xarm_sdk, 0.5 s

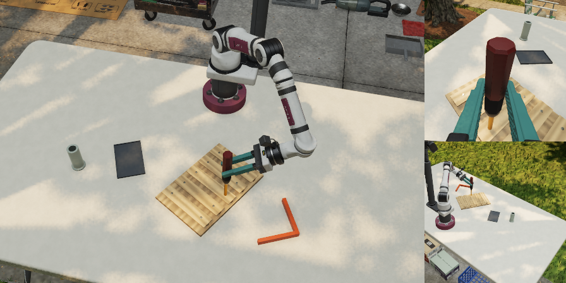R 453 98 169, 25 -87 -43, -96 -27 0, 28. Camera 1216 227 1241, -62 -14 -77, -23 97 1
arm.set_servo_cartesian([452.6, 97.9, 168.8, 179.6, -64.8, -73.8])
arm.set_gripper_position(292)

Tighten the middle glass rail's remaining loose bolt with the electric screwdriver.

arm.set_servo_cartesian([452.4, 97.7, 165.1, 180.0, -64.6, -74.3])
arm.set_gripper_position(0)
